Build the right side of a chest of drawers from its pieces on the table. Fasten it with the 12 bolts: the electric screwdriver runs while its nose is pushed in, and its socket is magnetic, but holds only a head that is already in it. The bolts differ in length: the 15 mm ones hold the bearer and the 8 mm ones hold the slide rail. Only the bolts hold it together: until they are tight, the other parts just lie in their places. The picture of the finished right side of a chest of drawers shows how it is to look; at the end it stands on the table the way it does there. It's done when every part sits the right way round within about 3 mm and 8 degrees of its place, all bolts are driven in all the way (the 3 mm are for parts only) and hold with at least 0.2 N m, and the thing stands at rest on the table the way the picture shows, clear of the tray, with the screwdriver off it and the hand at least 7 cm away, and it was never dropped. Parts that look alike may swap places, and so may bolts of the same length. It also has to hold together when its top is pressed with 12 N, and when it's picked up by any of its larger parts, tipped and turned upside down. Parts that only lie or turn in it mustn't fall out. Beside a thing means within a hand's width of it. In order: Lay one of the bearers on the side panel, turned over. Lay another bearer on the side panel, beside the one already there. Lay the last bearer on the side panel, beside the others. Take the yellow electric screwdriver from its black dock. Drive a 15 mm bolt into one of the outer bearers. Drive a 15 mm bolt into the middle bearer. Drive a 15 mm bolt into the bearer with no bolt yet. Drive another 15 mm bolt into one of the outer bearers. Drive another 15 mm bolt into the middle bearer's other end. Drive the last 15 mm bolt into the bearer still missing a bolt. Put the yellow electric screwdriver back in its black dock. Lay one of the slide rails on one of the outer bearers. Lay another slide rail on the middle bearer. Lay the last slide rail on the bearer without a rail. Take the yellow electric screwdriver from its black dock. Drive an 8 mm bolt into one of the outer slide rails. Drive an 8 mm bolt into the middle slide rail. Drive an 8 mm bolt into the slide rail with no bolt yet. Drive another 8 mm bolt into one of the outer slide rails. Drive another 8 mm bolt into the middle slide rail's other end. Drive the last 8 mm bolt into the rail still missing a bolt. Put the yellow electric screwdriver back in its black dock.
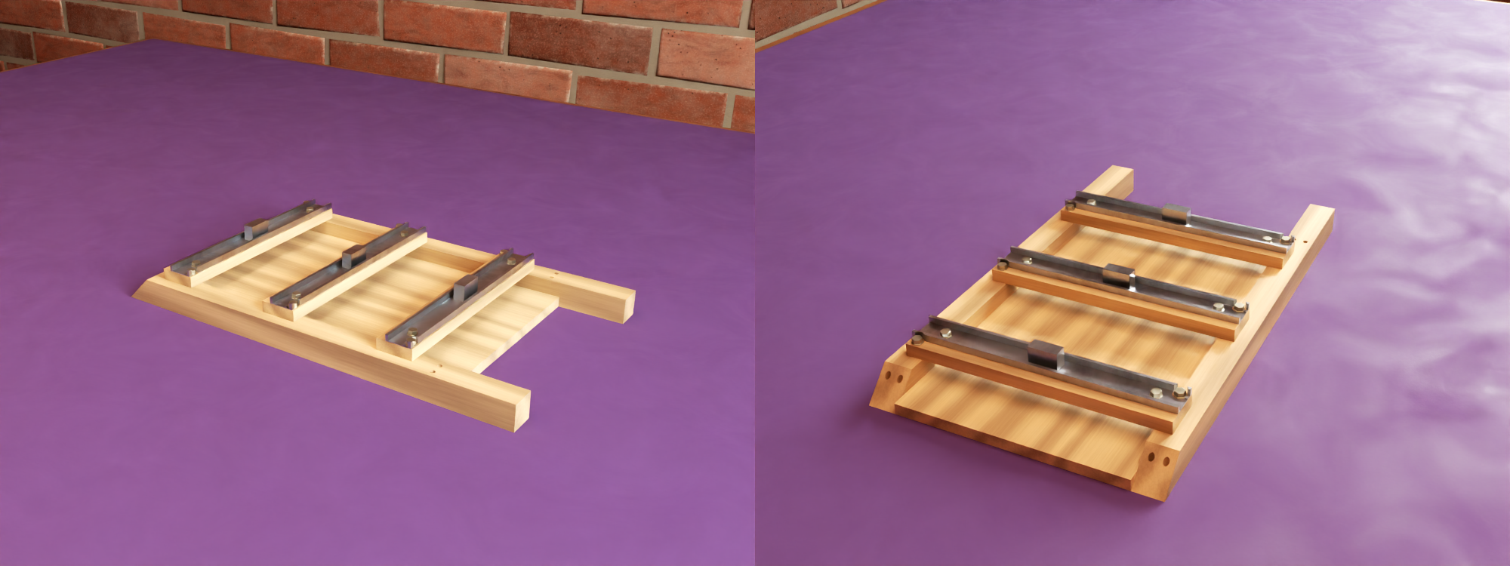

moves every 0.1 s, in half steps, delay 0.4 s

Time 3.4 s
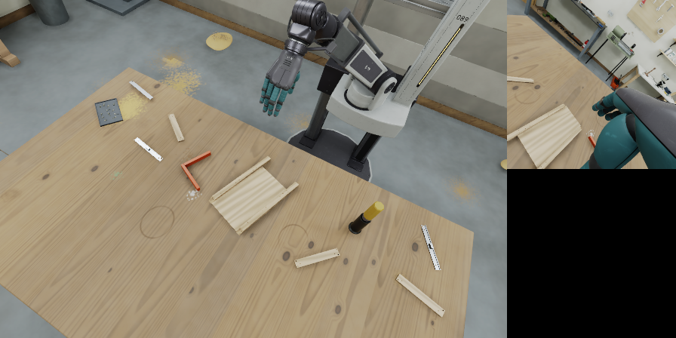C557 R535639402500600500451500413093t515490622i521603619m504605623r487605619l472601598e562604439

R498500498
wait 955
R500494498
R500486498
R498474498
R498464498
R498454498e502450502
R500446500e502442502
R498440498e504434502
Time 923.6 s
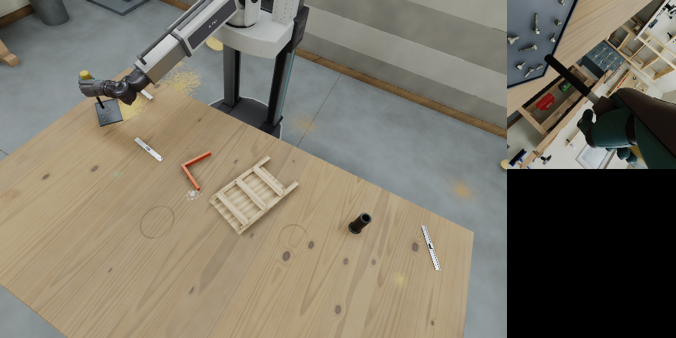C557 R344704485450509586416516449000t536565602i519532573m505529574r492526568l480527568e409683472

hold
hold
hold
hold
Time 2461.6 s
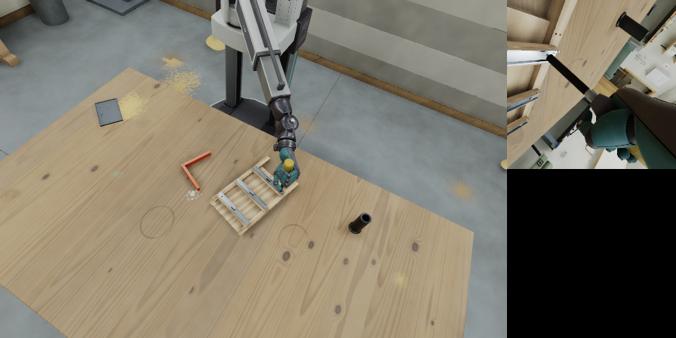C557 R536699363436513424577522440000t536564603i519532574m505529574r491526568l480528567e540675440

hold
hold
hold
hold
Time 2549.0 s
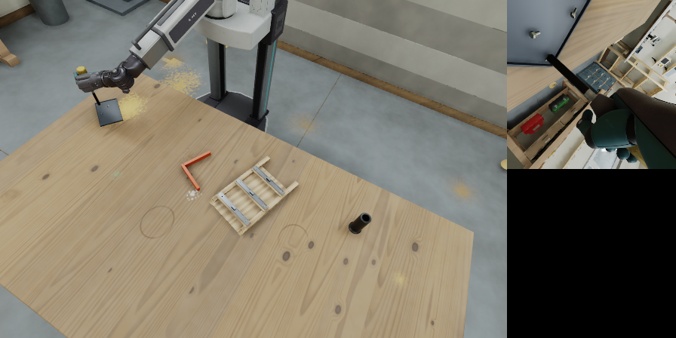C557 R334705492433514573430522432000t536564602i519532574m505529574r492526568l480528567e401679492

Rt497503499
hold
Rt499501499
Rr500500494
hold
Ri501498493
Rl503501485
hold
Rt498503499
hold
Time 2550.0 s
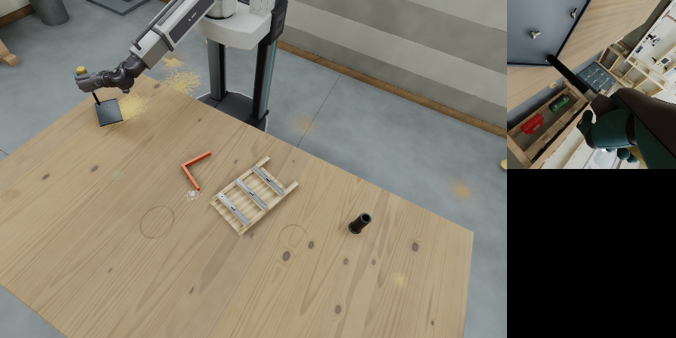C557 R334705492433514573430522432000t536564602i519531574m505529574r491526568l480528567e401679492

hold
Ri502499492r501501494
Rt499502499
Rt499501499
hold
Rl502500485
hold
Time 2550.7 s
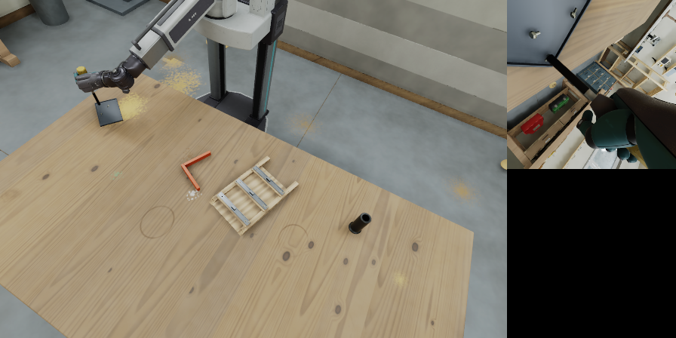C557 R334705492433514573430522432000t536564602i519531574m505529574r492526568l480528567e401679492

Rr500500493
hold
Ri501499493r499500493
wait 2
Ri500500492l503501485
hold
Rt498502499
hold
Rt498503499
hold
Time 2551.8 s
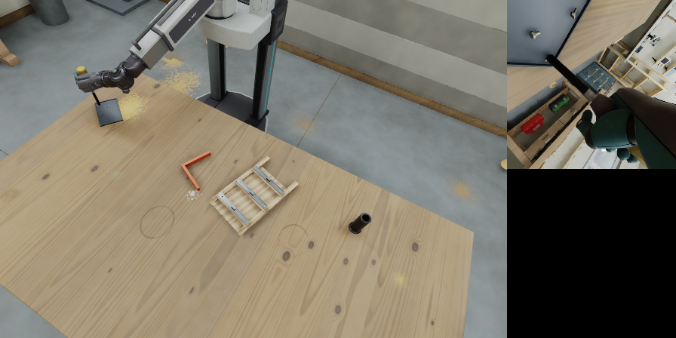C557 R334705492433514573430522432000t536564602i519531573m505529574r491526568l480528567e401679492

Rt497503499r500501494
Rt498502499
Rt499501499i501499493
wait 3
Rl502501485
Rt498502500
Ri502499493
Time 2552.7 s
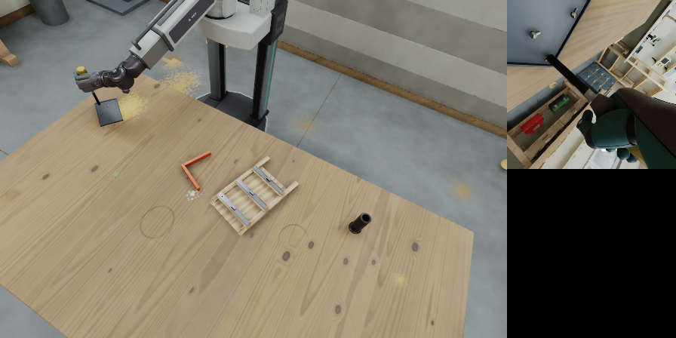C557 R334705492433514573430522432000t536564602i519531573m505529574r492526568l480528567e401679492

hold
Rt497503499
Rt498503499
Rt499502499
hold
Rr501500493
Ri501499493
Rt498502498
Rt497502498
hold
Rt497503499r500501494
hold
Rt497503499i500499493
Rt498502499
Rt499501500r499500493
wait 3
Ri501499493
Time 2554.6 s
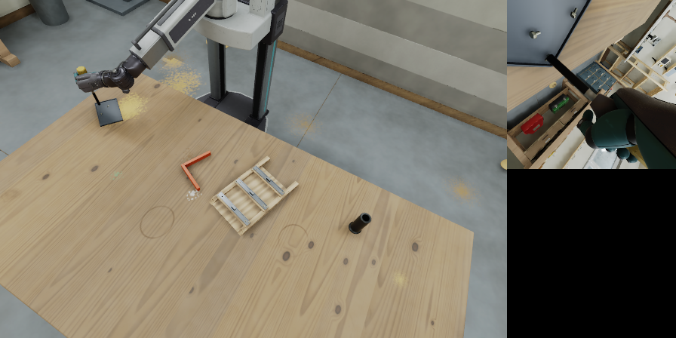C557 R334705492433514573430522432000t535564602i519532574m505529574r491526568l480528567e401679492

Rt498502499
hold
Rt498503498l503501485
Rr500501494
Rt498502499
R498496500t499501499
R500492500i502499493
R500486498502498498500
R500482496504496498500
R503476490508492498500t498502500
R507470480514486499500
R514464467524476497500r500500493
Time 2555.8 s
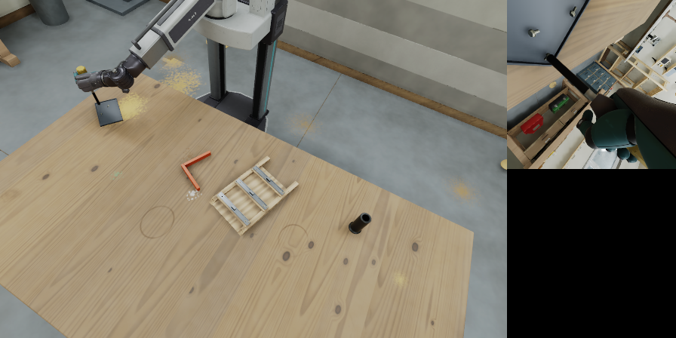C557 R334704492433514573430523432000t536564602i519531574m505529574r492526568l480528567e401678492

R517460457536468496500t497503499i501499493l502500485
R521464451542460495500
R523472447546456493500
R523486449546456493500t498502499
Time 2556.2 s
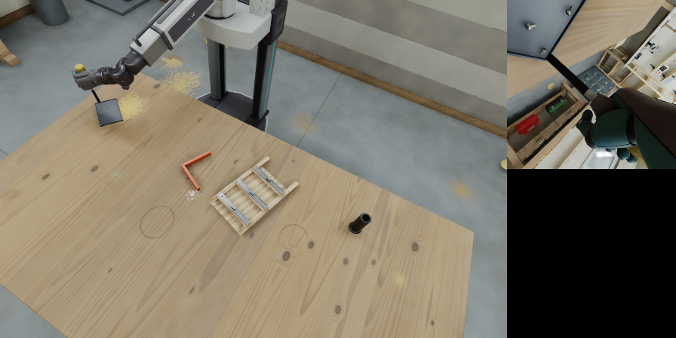C557 R335699489428508568436529429000t536564603i519531574m505529574r492526568l480528567e404674492

R523496447548456493500
R521508447548454493500t499501499
R517518447548454493500
R515530449548454493500i500499493
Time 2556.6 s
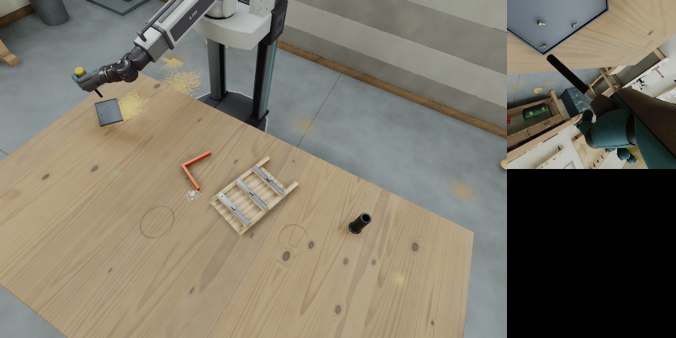C557 R339691478411493545459554427000t535564603i519531574m505529574r492526568l480527567e409669492

R517542445548454493500t498502499l503501485
R517552445546456493500
R517560449542460491500
R513564455536466492500
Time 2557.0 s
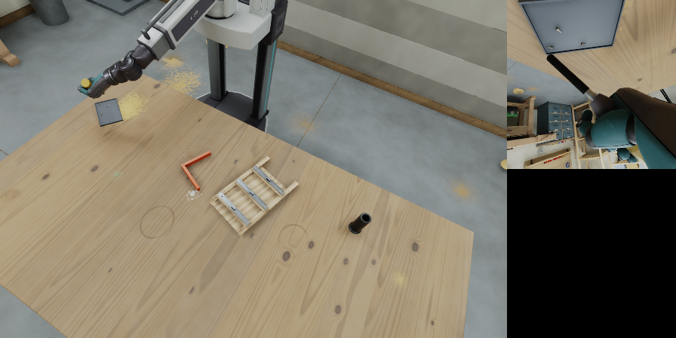C557 R343694465401486511483579441000t536564602i519531574m505529574r492526568l480527567e411669492

R512564463530472494500
R509558477520482495500
R505550488512490495500
R502534496i501499493
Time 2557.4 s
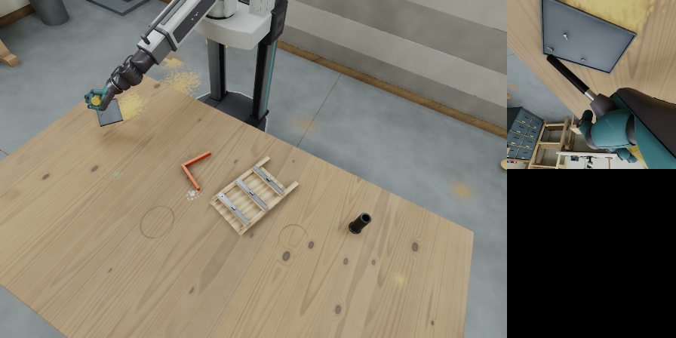C557 R347705453403492477500595467000t536564602i519532574m505529574r492526568l480528567e410674488

R500514498502498498500
Rr501501494
Rl502501485
hold
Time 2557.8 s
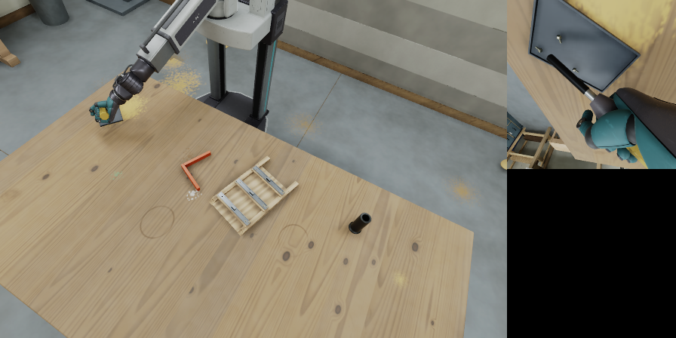C557 R349717448406497465504598480000t536564602i519532574m505529574r492526568l480528567e409681486

hold
hold
Rr500500494
hold
R498500500502500498500
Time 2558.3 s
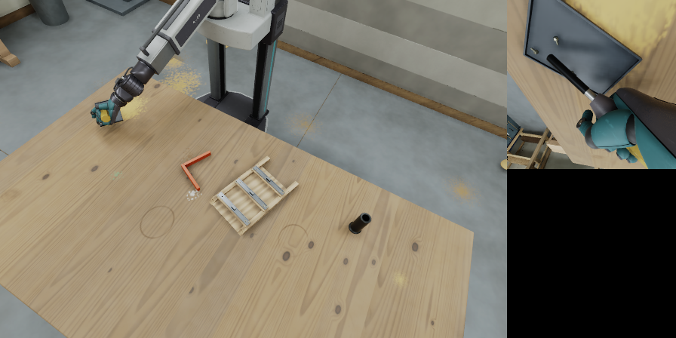C557 R349718448407497465505598480000t536564602i519531574m505529574r492526568l480528567e409681486

hold
Rr499500494
hold
Ri502499493
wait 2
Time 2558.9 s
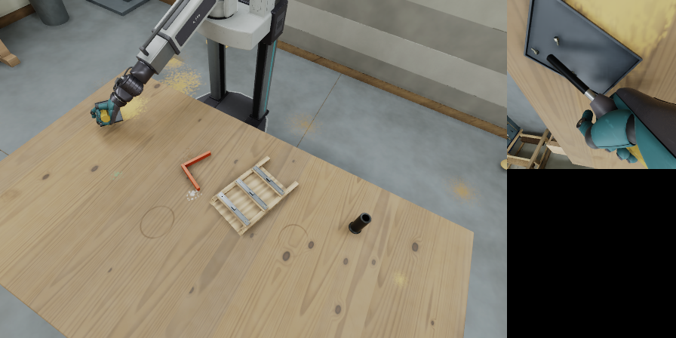C557 R349718448407498464505598481000t536564602i519531574m505529574r492526568l480528567e409681486

hold
hold
hold
Rr500501494
Ri501499492
hold
hold
hold
hold
Rr501500493
Ri500499493
hold
hold
hold
hold
Rr500500494
Rl503501485
hold
hold
hold
Ri501499493r499501494
hold
hold
Rl502501485
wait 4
Rr500500493
hold
hold
hold
Ri502499492r501500494
hold
R496500500
R490502501502502500500
R488504501
R488504501502502500500
R490504503
R490504505502502500500i501499493r500500494
R490504505
R488504505504502500500
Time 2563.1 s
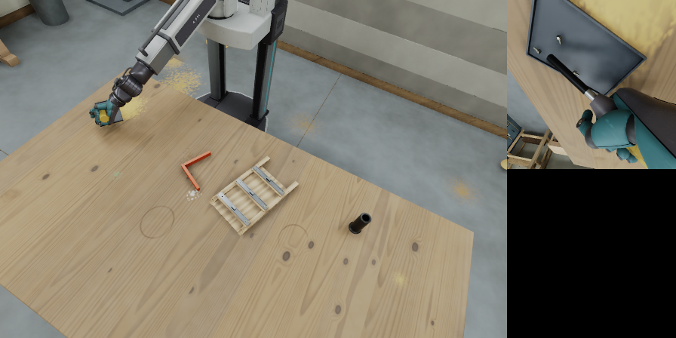C557 R347718448406498465504598482000t536564602i519531574m505529574r492526568l480528567e408682486

R490506503
R490506501502504498500
R492506500r499501494
R494504502i500499492
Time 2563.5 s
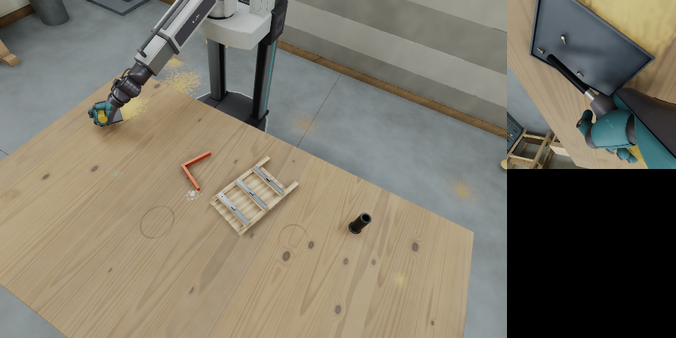C557 R345719449406497466503598483000t536564602i519531574m505529574r492526568l480528567e406683485

R498504502
R498504500
R500504500502500500500
R500506500
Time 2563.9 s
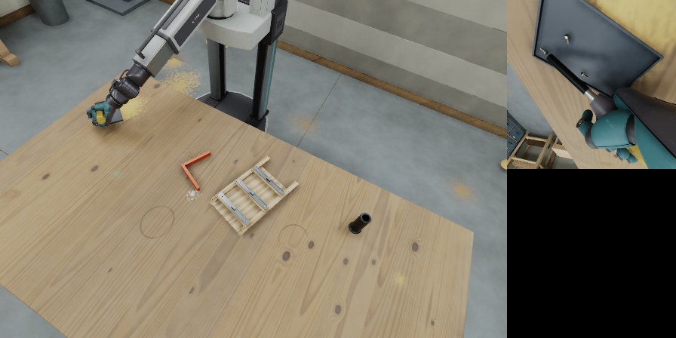C557 R343720449405498468503599484000t536564602i519531574m505529574r492526568l480528567e405684485

R500506500
R500504500r500500493
R500498500
Ri501499493
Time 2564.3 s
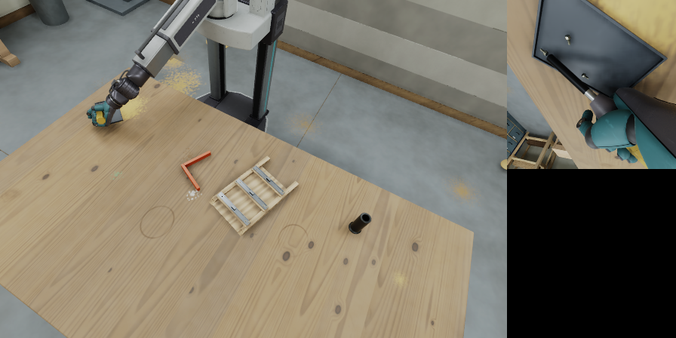C557 R343721450405498468503599484000t536564602i519531573m505529574r491526568l480528567e405685485

hold
hold
Rr501500494
hold
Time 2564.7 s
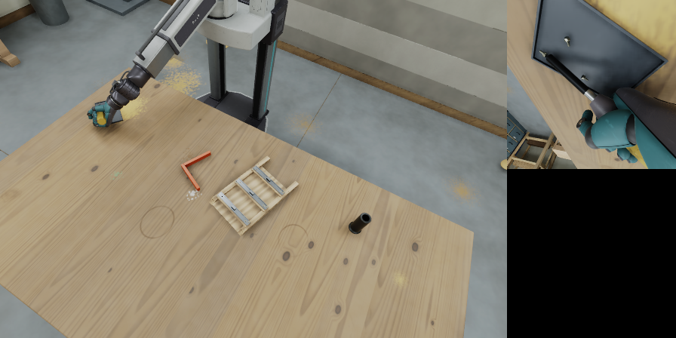C557 R343722450405498468503599485000t536564602i519531573m505529574r491526568l480528567e405685485

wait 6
Ri502499493r500501493
hold
hold
Rl503501485
Rr499500494
Ri501499493
hold
hold
hold
hold
hold
Rt497503499l502501485
Rr500501494
Ri500499493
Rt498502499
Rt499501499
hold
hold
Rr501500493
Ri501499493
hold
hold
hold
hold
hold
Rr500500494
R498500500
R498500504
R496500506
R496500506i502499493
R496500506
R494500508
R494500506r499501494
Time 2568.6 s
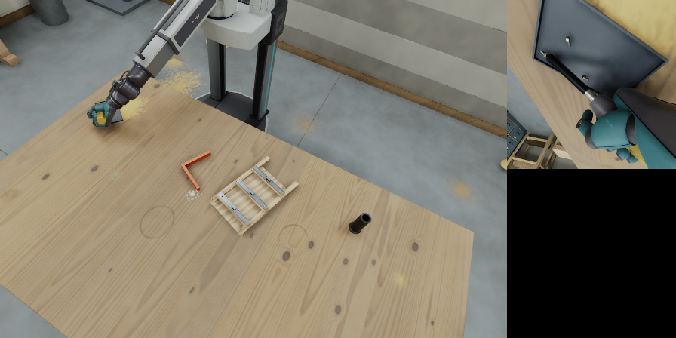C557 R343722450405498468503599484000t536564602i519531574m505529574r492526568l480528567e405685485

R496500506
R496500504t498502500i501499493
hold
R496500502t497503499
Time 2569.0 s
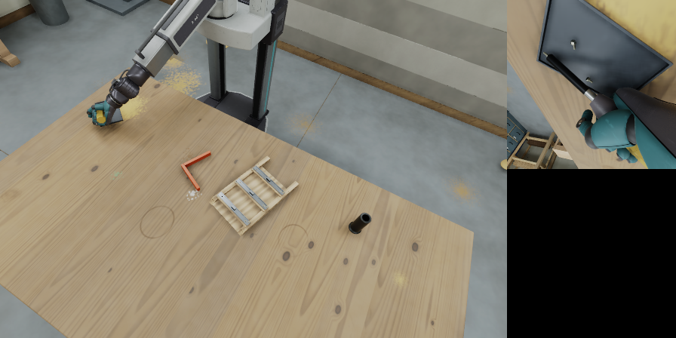C557 R342722452405498468503599485000t536564602i519531574m505529574r492526568l480528567e404685487

hold
R498500502t498502499
R498500502r500500493
R498500504i500499493
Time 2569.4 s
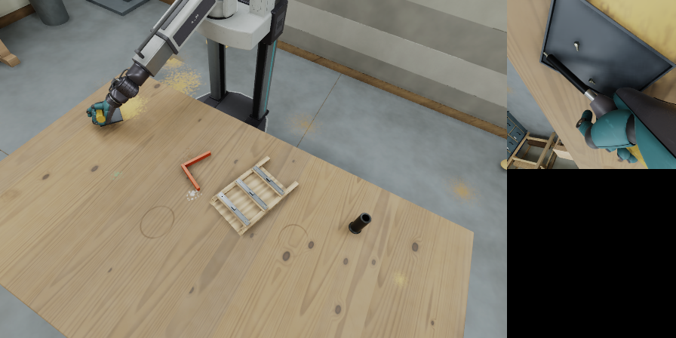C557 R342722453405498468503599485000t536564603i519531574m505529574r491526568l480528567e404685487

R500500500
Rr501500494
hold
hold
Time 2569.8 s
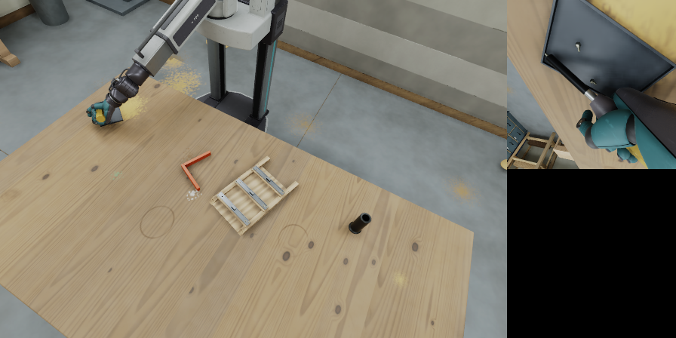C557 R342722453405498468503599485000t536564603i519531574m505529574r491526568l480528567e404685487

hold
hold
hold
Ri501499492
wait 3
R498500502r500501493
hold
hold
R498500502
